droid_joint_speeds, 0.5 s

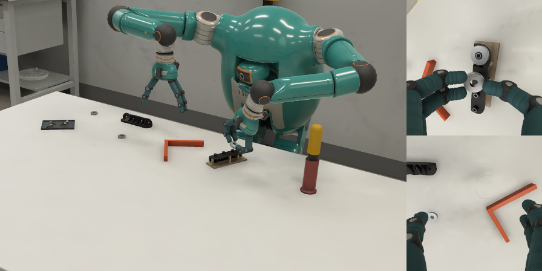R joints 101 79 -65 122 97 -90 -23, 435 -219 128, 0 0 -100, 0 100 0, 126, tips 0 -75 146, 12 74 147, -12 74 147. L joints 101 58 -76 95 -66 69 114, 484 64 59, -23 -41 -88, 44 77 -47, 18, tips 0 19 129, 12 -17 131, -12 -17 131. Torso joints 385. Base. Camera 2035 654 772, -84 -38 -38, -43 90 5

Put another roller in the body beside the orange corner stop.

[0.00, 0.00, 0.00, 0.00, 0.00, 0.00, 0.00, 0.00, 0.000, 0.000, 0.000, 0.000, 0.000, 0.000, 0.000, 0.000, 0.000, -0.01, -0.01, -0.01, 0.00, -0.01, -0.01, -0.01, 0.97, 0.000, 0.000, 0.000, 0.000, 0.000, 0.000, 0.000, 0.000, 0.000, 0.000, 0.000, 0.000, 0.000]
